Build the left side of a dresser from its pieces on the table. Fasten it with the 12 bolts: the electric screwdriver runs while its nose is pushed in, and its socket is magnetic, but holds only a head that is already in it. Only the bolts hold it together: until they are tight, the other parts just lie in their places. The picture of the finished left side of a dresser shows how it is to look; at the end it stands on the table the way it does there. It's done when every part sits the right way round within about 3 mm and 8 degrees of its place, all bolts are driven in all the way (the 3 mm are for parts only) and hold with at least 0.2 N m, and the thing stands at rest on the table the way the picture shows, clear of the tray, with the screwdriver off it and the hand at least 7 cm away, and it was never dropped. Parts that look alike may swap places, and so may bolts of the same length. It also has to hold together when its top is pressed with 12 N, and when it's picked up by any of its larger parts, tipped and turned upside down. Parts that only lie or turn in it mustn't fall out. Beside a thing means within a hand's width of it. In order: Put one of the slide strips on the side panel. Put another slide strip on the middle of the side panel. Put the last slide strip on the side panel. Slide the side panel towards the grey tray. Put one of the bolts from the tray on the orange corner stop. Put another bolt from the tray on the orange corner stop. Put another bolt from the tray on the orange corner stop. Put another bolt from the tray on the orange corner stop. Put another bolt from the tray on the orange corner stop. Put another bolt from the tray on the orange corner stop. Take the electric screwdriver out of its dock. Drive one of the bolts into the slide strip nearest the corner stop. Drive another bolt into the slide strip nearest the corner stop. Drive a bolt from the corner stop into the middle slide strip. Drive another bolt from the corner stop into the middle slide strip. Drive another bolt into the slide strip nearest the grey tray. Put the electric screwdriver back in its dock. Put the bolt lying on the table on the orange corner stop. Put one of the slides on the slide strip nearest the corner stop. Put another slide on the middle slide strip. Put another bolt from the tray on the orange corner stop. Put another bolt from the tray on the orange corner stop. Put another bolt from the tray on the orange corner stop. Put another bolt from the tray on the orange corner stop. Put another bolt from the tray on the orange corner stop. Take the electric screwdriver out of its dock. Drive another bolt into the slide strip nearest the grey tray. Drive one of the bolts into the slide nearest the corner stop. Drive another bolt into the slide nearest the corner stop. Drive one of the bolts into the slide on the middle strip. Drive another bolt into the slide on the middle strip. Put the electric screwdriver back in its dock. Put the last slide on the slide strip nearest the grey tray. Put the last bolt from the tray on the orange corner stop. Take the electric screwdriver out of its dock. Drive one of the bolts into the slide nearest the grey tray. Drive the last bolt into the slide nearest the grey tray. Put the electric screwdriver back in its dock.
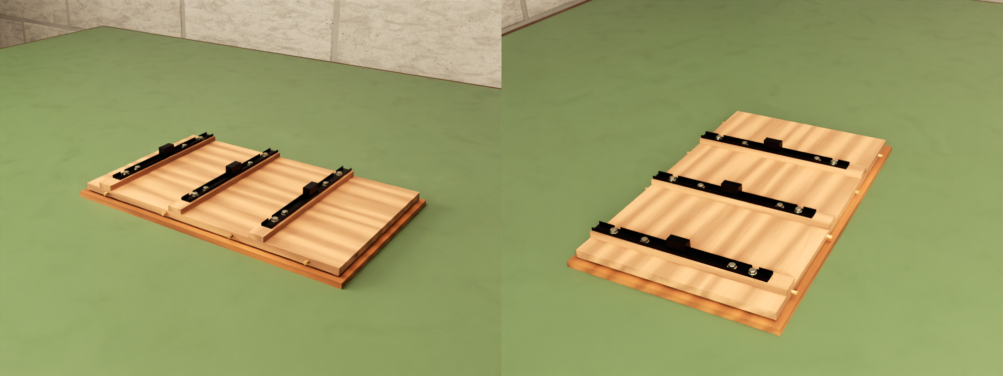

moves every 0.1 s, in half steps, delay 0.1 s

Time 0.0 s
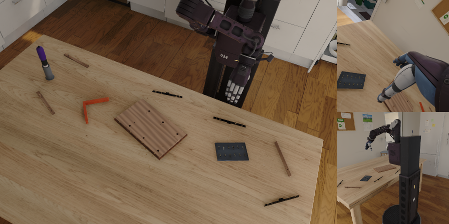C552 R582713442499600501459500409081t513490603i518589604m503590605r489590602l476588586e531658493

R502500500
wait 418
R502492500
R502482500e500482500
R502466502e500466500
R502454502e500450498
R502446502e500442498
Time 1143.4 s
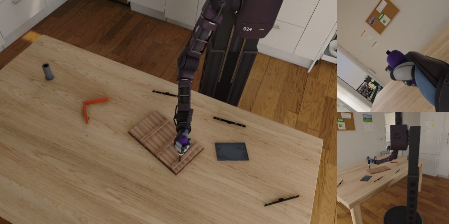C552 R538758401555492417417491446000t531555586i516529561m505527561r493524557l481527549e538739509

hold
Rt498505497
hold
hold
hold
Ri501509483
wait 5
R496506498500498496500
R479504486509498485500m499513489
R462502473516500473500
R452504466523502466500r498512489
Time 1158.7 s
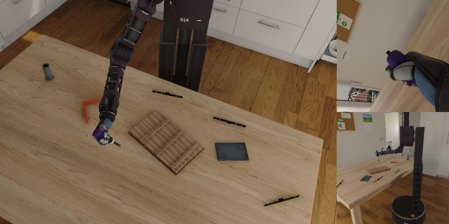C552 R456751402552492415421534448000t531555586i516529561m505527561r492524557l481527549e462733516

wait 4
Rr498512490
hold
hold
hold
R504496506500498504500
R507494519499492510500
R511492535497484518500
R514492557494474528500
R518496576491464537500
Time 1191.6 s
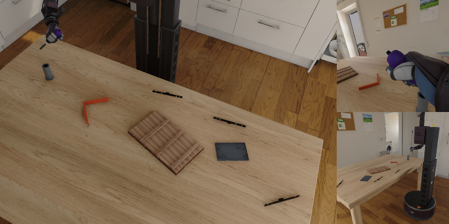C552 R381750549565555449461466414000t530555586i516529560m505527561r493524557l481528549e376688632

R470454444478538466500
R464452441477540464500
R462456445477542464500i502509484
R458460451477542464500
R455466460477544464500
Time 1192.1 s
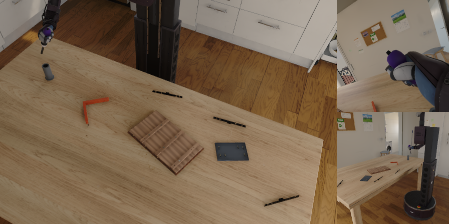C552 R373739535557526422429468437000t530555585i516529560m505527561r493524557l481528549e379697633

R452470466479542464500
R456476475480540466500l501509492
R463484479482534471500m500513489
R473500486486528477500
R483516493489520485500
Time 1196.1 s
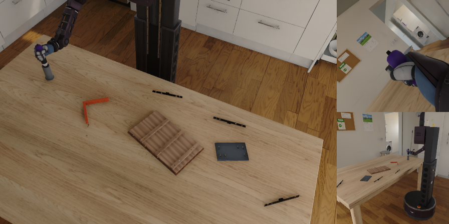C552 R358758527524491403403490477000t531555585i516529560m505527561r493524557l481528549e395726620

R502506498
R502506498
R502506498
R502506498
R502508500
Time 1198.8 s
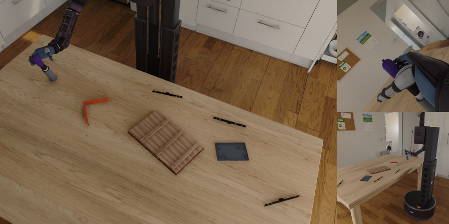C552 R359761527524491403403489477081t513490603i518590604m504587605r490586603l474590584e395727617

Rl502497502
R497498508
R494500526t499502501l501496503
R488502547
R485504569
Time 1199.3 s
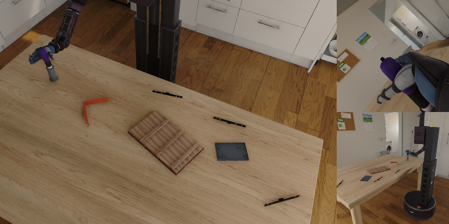C552 R358761529523491403403490477081t513488603i517590604m504589605r490590602l477589585e395727618

R482496583t500501500
R481478589
R484452581t500499500
R487428563
R491412543
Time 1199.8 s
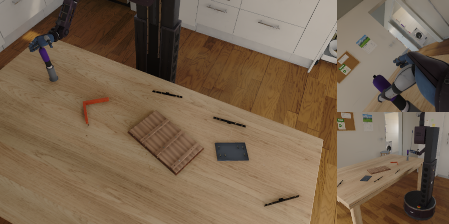C552 R353756550524491403403490477081t512490603i517590604m504589605r490590602l477588585e392719631

R494404526
R497402516
R499410512e464408521
R499422510
R497434508
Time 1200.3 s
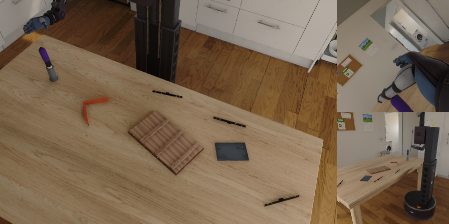C552 R352736555524491403403490477081t512489603i517590604m504589605r490590602l477588585e385698643

R498444506
R500456506
R502470504
hold
hold
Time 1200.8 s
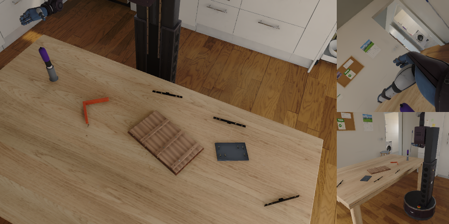C552 R351723557524491403403490477081t512489603i517590604m504589605r490590602l477588586e379682642

R502498500
hold
hold
hold
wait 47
B500501501
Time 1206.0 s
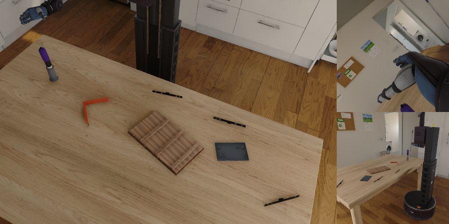C552 R351723558524491403403490477081t512489603i517590604m504589605r490590602l477588586e380682643

B503506505
B507515511
B511526519
B515536526
B519544532
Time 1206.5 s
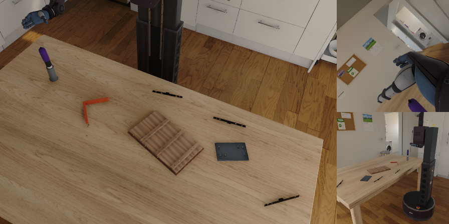C552 R358723547528490404404490473081t512489603i517590604m504589605r490590602l477588586e383682635

B521551537
B523558542
B525562545
B526565548
B526565548
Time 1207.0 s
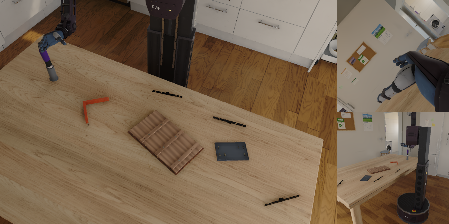C552 R390723506541491409409490460081t512489603i517590604m504589605r490590602l477588586e400682599

B526566548
B526564546
B524558543
B522552539
B519546534
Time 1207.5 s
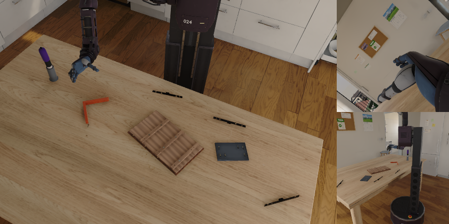C552 R433723466556491417417490445081t512489603i517590604m504589605r490590602l477588586e427682560

B516539528
B512530522
B508519515
B504509507
hold
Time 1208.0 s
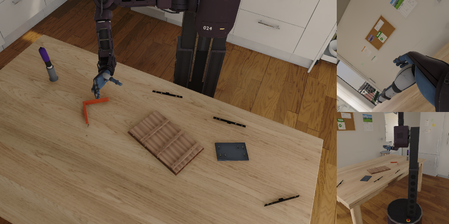C552 R456723449562491422422490439081t512489603i517590604m504589605r490590602l477588586e445682539

R498500502
hold
hold
hold
hold
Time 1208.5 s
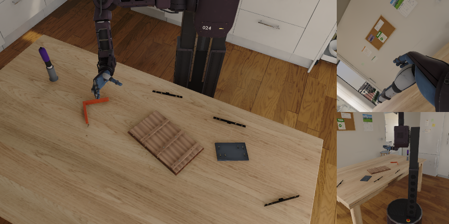C552 R456723449562491422422490439081t512489603i517590604m504589605r490590602l477588586e446682539

hold
hold
hold
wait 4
Ri499499500m500489500r500496501l500499500
Ri497499500m500467492r500477500l501487505
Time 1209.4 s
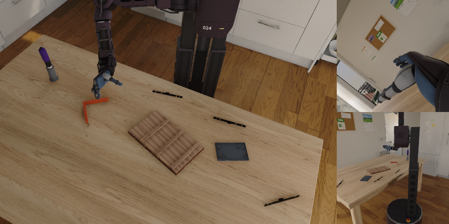C552 R456723449562491422422490439081t512489603i517590604m504589605r490590602l477588586e446682539

Ri496500500m501452473r501449482l504461502
Rm502459461r502449460l506447482
Ri498500500m502479465r502468455l504458462
Rr501491469l502481463
hold
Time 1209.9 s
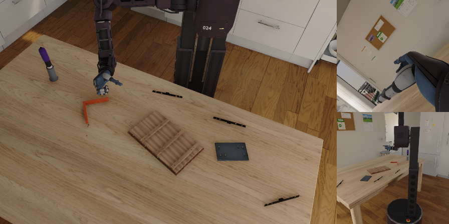C552 R456723449562491422422490439062t512489603i514589604m505539575r491536577l481541581e446682539

Rr500501497l501501496
Rr500500499l501500498
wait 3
Rl500501499
R498506500502500500500t500510501i499490501
R488522503508502501500t500512501i499488501e502510506
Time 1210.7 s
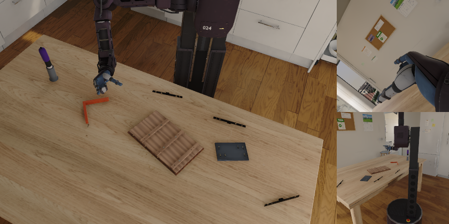C552 R456723449562491422422490439061t512489603i513589604m505537563r491534556l482533550e446682539

R475542506514504503500t500514501i500487501e507524517
R465562513522506504500t500512500i500488500e508532521
R459574515526506504500t500513500i500487500
R455586517528506504500t500513500i500488500
R453588514528504506500t500511500i500488500
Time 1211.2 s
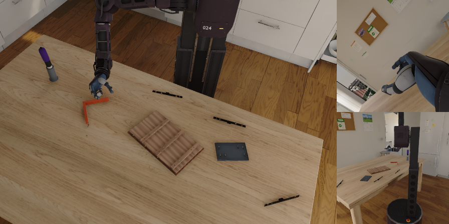C552 R449734451560501420420496440033t512508605i512570605m505537563r491534556l482533550e447687541

R451590514531502512500t500509500
R451584512539496521500t500508500
R457572507546490530500t500503500i500496500
R464560503550488534500t500503500
R468550502551486538500t501504499i501493499m500500499r500500499
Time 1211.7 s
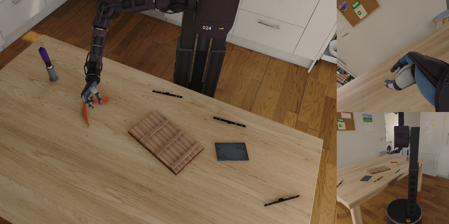C552 R436757455559536427422504438013t512521605i512557605m505537562r491534556l482533550e448692538

R472544502553488538500t501512497i502487497m500500497r500500498l500500498
R474542502553492538500t500501500i500501500m499500500r500501500l500500501
R476544502553498538500i499504501m500500501r500500501l500500501
R476546502553504540500r500500501
R478546502551508542500
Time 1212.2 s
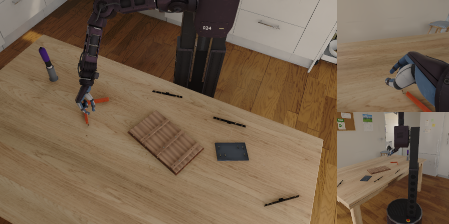C552 R429770456545578457424508436008t513525604i513554605m505537562r492534555l482533550e446687531

R480548504549514540500i500501500
R480548504547520540500
R480544502545524538500
R484546503541524535500
R488552503532520528500
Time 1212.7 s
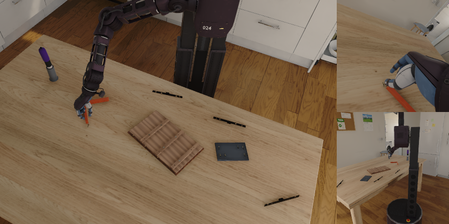C552 R422783457513599489414505450010t513523605i513555605m506537562r492534555l482533550e450701531

R492560501522514522500
R498560500
R502554500
R502544500
R502530500
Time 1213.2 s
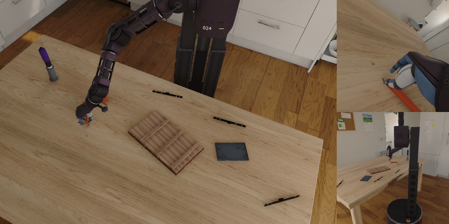C552 R420796458501600501410501457010t513523605i513555605m506537562r492534555l482533550e459715523

hold
hold
hold
R502500500
hold
hold
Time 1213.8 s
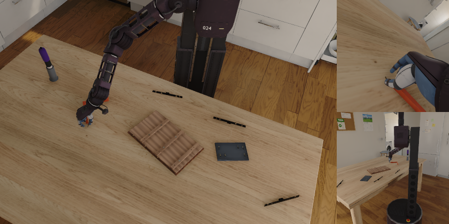C552 R420799458500600501410501457010t513523605i513555605m506537562r492534555l482533550e461718522

R502498500
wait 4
R502500500
R502502498500502502500
R504504498
R504506498
R504506498
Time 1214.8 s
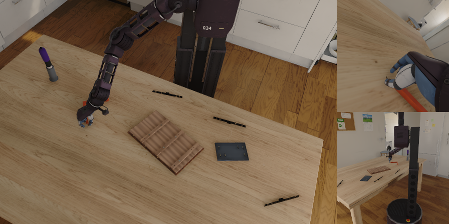C552 R420800458500600501409500458010t513523605i513555605m506537562r492534555l482533550e462719521

R502506498
R502504500
hold
hold
hold
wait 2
